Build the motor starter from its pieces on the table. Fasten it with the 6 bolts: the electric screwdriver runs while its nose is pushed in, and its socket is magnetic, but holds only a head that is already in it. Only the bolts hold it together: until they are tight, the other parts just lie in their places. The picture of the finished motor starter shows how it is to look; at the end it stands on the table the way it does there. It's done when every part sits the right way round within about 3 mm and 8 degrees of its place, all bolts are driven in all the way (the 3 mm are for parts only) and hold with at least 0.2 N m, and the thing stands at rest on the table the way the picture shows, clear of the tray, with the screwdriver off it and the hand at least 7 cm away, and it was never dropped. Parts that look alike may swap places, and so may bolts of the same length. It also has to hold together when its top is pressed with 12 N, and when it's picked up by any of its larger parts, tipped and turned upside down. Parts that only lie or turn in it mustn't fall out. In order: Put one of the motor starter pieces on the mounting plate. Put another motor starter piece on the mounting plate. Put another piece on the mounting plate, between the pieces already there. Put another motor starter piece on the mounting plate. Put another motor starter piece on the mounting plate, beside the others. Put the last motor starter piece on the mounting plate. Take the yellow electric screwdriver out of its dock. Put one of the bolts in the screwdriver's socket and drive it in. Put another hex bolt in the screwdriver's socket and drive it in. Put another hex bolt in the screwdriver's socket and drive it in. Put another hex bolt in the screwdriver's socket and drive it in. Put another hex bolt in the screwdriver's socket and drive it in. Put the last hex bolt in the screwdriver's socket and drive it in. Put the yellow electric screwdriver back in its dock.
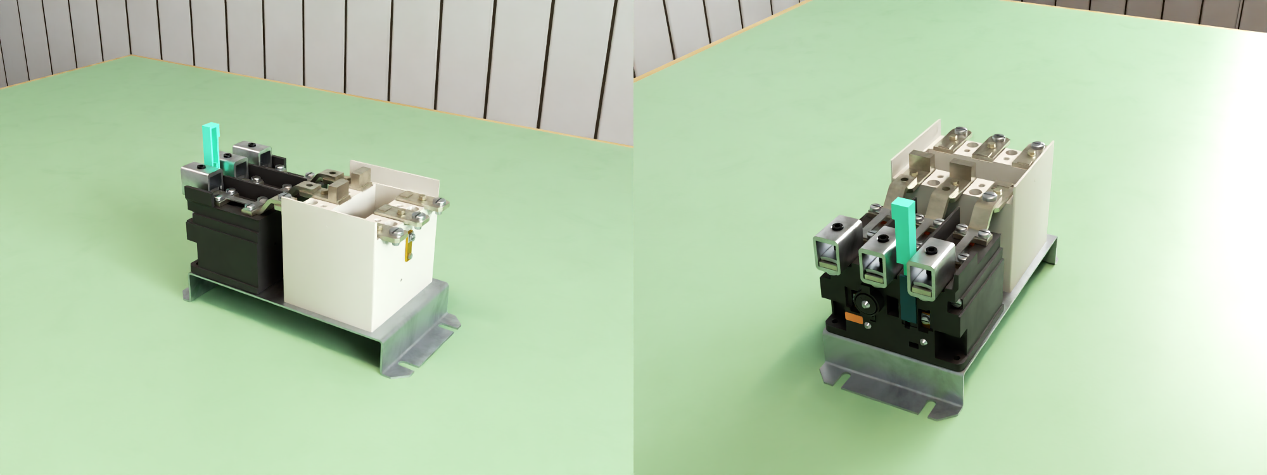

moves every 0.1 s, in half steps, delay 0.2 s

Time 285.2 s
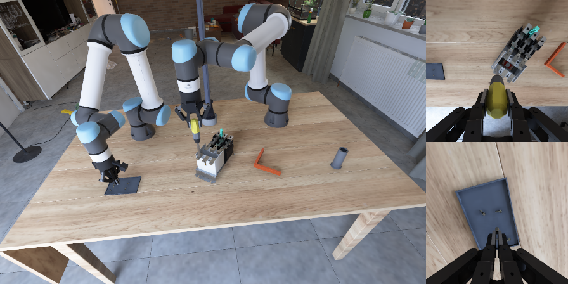C540 R382676400500600499479499402002 L478616419500600501600500508030

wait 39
R506498500500500498500 L500508500
R518492505500498494500 L500506500
R535482511501496486500 L500500500
R557472517502492478500 L500494502
R572464524502490472500 L500484502
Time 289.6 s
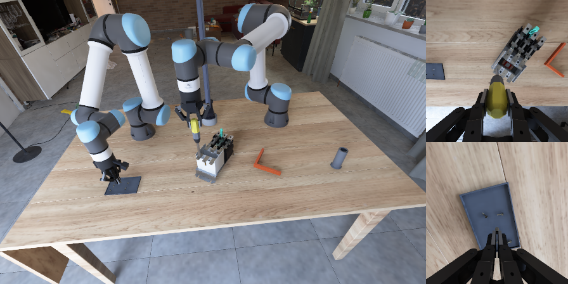C540 R384675401503600499480499402002 L478615419500600502600500508030

R584458527501488466500 L500468502
R592454527501488464500 L500454502502500504500
R594454528501488462500 L504456500499500512500
R596454530499488462500 L508464503498500522500
R596454530499488462500 L512476505497500534500
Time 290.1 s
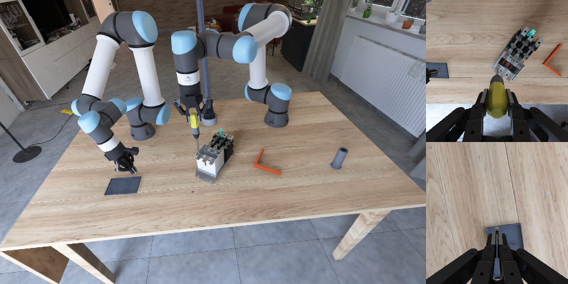C540 R406665408529596501491503400002 L478608419498600502600502508030

R596454530497488462500 L513488507496500546500
R594452530497488460500 L515498507494500554500
R590458527497490464500 L513506507494500552500
R582470523496492470500 L505514506497500542500
R573484518498492476500 L498520504498500530500
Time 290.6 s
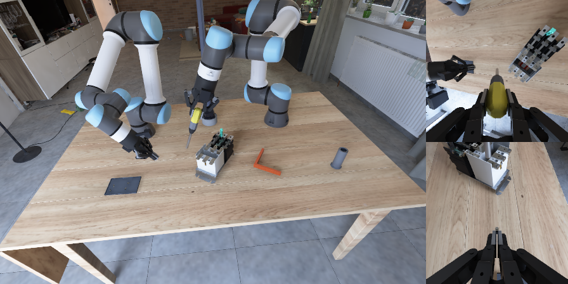C540 R431652415559581503503501400002 L481605421461592498592539507030

R555500510499496482500 L492524501499500518500
R538512505499498490500 L490520501499500510500
R522514504 L490516501
R512510501 L492508499
hold
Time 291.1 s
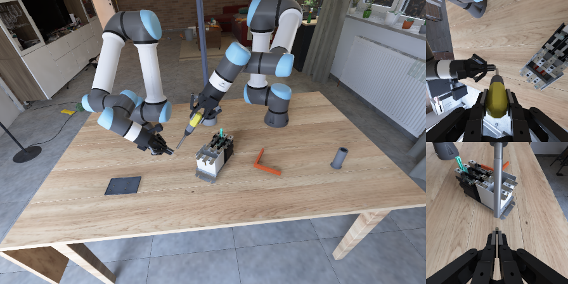C540 R447651419570571505508499400002 L480610421443582497582557506030

L500500500
hold
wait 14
L498502500
L496506500
L496508500
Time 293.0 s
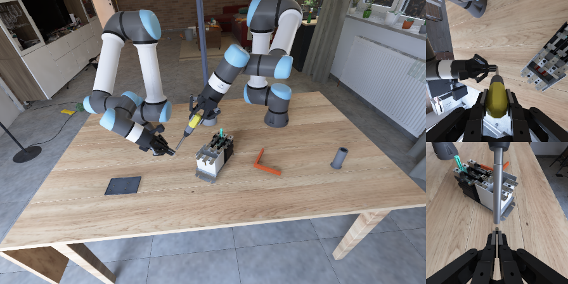C540 R448652419571571505508499400002 L479611421443582497582557506030

R500498500 L496508500
L496506500
L496504500
L498500498
R500500500 L498500498
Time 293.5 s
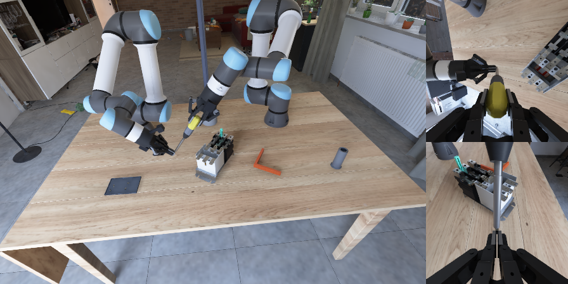C540 R448652419571571505508499400002 L478613421443582497582557507030

hold
L500500502
hold
L498500502
hold
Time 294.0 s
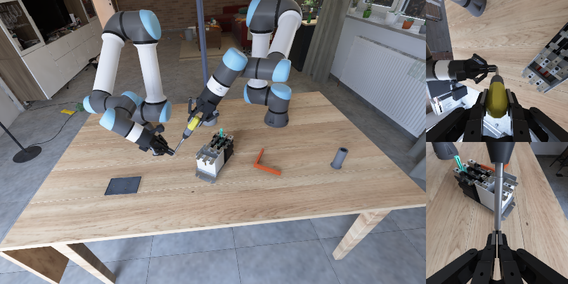C540 R448652419571571505508499400002 L478614421443582497582557506030

L498500500
hold
hold
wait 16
L500500500494510502500
L500500498484522501500
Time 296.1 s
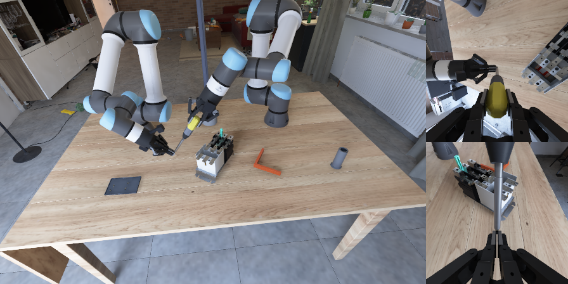C540 R448652419570571505508499400002 L478614421443582497582557506030

L500500500480530500500
L500500500478530498500
L500500502484522499500
hold
hold
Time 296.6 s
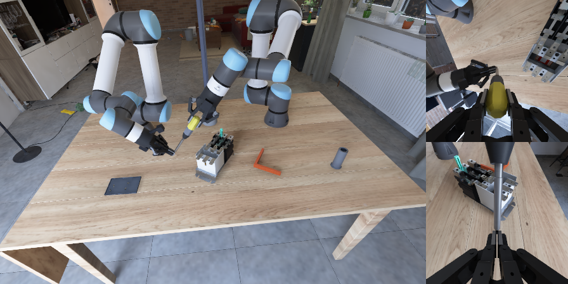C540 R448652419570571505508499400002 L478614421443582497581555480030

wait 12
L500500500500502500500
L500500500492512501500
L500500500484524501500
L498500500480530498500
L500498500480530498500
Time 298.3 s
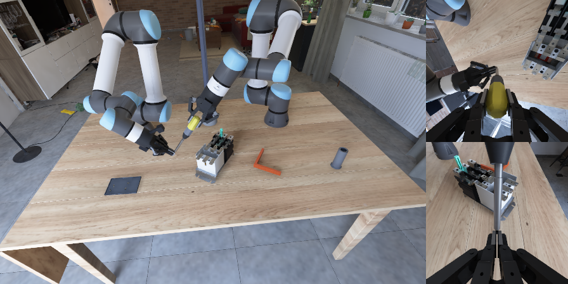C540 R448652419570571505508499400002 L478614421443582497579555474030

L502498500486520501500
hold
L500498500500502500500
hold
hold
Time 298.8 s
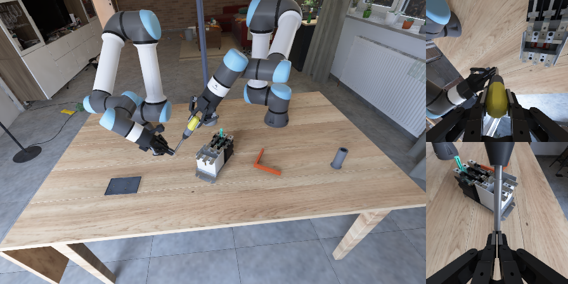C540 R448652419571571505508499400002 L478614421442582497572549451030

hold
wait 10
R500500500500500500514
R500502500500500500505
hold
hold
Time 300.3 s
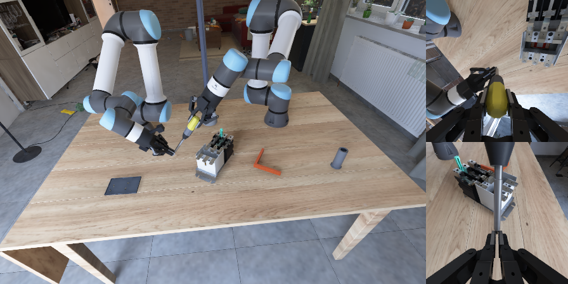C540 R448652419571571505508499400020 L478614421443582497572549451030

hold
hold
hold
hold
hold
L502496500
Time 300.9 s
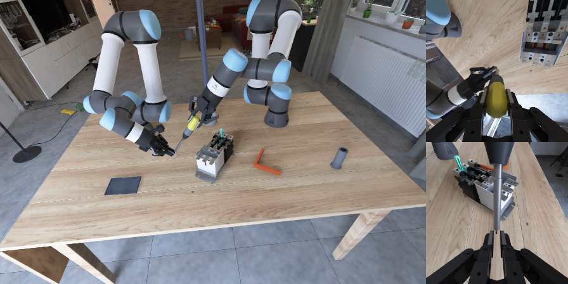C540 R448652419571571505508499400011 L478614421443582497572549451030

L504492500
L506488500
L508486499
L510484499
L512484501
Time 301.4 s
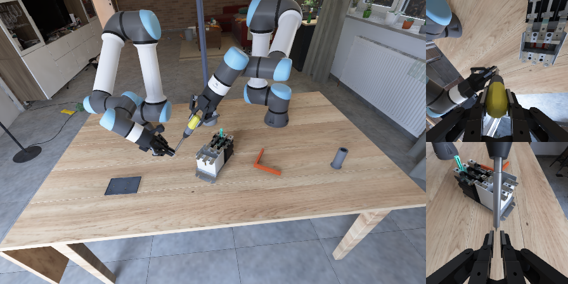C540 R448652419571571505508499400011 L479612421443582497572549451030

L510488501
L504492500
hold
L500496500
hold
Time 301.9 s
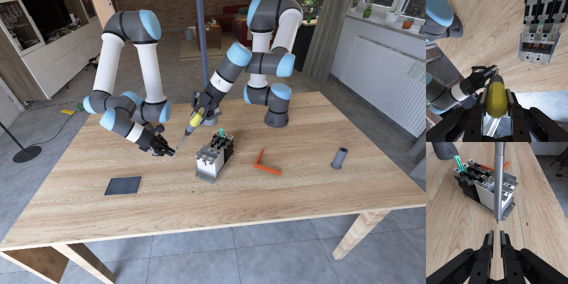C540 R448652419571571505508499400011 L481610421443582497572549451030

hold
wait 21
L502498500500500500500
L502494498504494494500
L504490496509488485500
L506486495514478473500
